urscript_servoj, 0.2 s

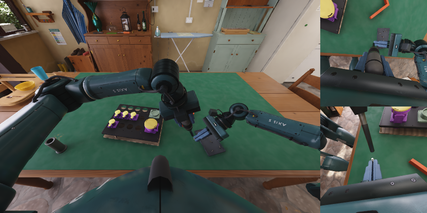R joints 55 64 -76 104 -62 62 -82, 371 -176 76, -19 70 -69, 97 25 0, 2. L joints 83 13 -76 113 -101 82 -79, 353 -94 229, 11 -40 -91, 3 -92 40, 35. Torso joints 367. Base. Head 0 44. Camera 112 0 539, 72 0 -70, 0 -100 0
servoj([0.9580, 1.1096, -1.3335, 1.8181, -1.0785, 1.0735, -1.4272]) # right
rq_move(251) # right
servoj([1.4422, 0.2272, -1.3317, 1.9683, -1.7709, 1.4258, -1.3788]) # left
rq_move(174) # left
set_torso([0.367])
set_base([0.000, 0.000, 0.0000])
set_head([0.0006, 0.7690])

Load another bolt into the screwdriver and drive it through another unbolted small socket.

rq_move(255) # right
servoj([1.4433, 0.2277, -1.3302, 1.9725, -1.7710, 1.4262, -1.3751]) # left
rq_move(196) # left
